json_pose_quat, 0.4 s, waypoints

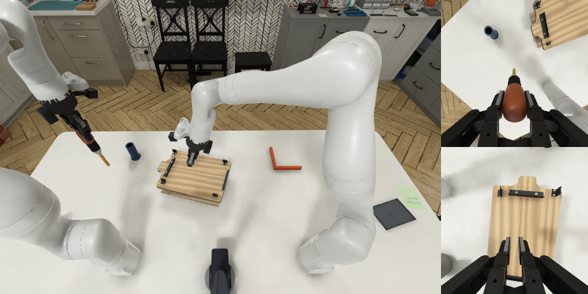R 362 107 958, -3 28 -96, 99 -16 -7, 14. L 347 422 1129, -3 0 -100, -57 -82 2, 34. Camera -84 -1 1581, 63 -1 -77, -1 -100 0
{"right": {"position": [0.362, 0.107, 0.958], "rotation": [0.116, -0.756, -0.640, -0.080], "gripper": 0.014}, "left": {"position": [0.347, 0.422, 1.129], "rotation": [0.005, 0.953, -0.302, -0.014], "gripper": 0.034}}

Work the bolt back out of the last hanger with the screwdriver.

{"right": {"position": [0.348, 0.178, 0.966], "rotation": [0.045, -0.777, -0.627, -0.030], "gripper": 0.015}, "left": {"position": [0.342, 0.481, 1.126], "rotation": [0.002, 0.953, -0.301, -0.015], "gripper": 0.000}}
